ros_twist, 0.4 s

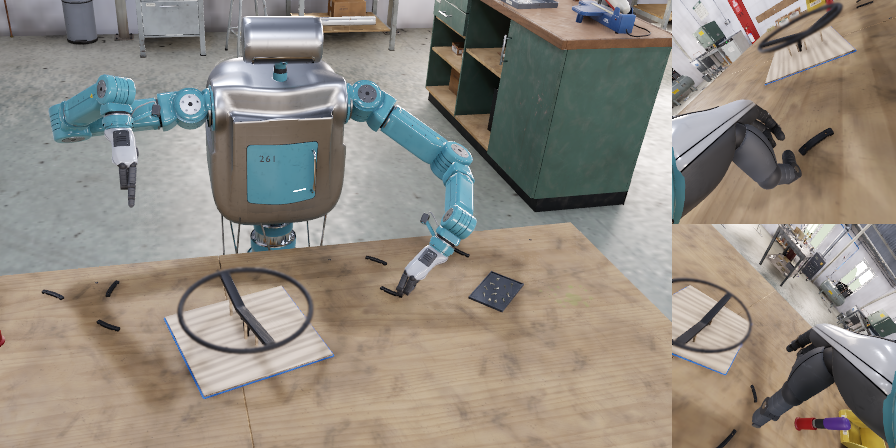R 429 -396 323, 0 0 -100, 100 0 0, 72, tips 15 -12 123, 15 105 124, 6 44 75. L 529 257 29, -20 -16 -97, -63 78 0, 11, tips 18 -29 106, 18 -65 108, 6 -44 75. Base. Camera 1862 -316 1093, -82 23 -52, 24 97 5

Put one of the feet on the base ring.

right_twist: {linear: {x: 0.000, y: 0.000, z: 0.000}, angular: {x: 0.00, y: 0.00, z: 0.00}}
right_gripper: {position: 0.072}
right_thumb: {thumb_x: 0.000, thumb_y: 0.000, thumb_z: 0.000}
right_index: {index_x: 0.000, index_y: 0.000, index_z: 0.000}
right_middle: {middle_x: 0.000, middle_y: 0.000, middle_z: 0.000}
left_twist: {linear: {x: -0.010, y: -0.010, z: -0.004}, angular: {x: 0.00, y: 0.00, z: 0.00}}
left_gripper: {position: 0.011}
left_thumb: {thumb_x: 0.000, thumb_y: 0.000, thumb_z: 0.000}
left_index: {index_x: 0.000, index_y: 0.000, index_z: 0.000}
left_middle: {middle_x: 0.000, middle_y: 0.000, middle_z: 0.000}
cmd_vel: {linear: {x: 0.000, y: 0.000}, angular: {z: 0.000}}
